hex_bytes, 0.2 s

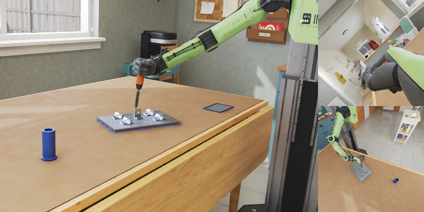R -27 225 1411, 30 7 -95, -94 -17 -31, 0, tips 35 65 102, 20 40 65, 6 38 66, -10 35 60. Base. Camera 466, 1 25 97, 100 -5 0

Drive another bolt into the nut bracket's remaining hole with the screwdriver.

7DB76773B87789389BFFF8008008008087F47FA800800800800800800800800800
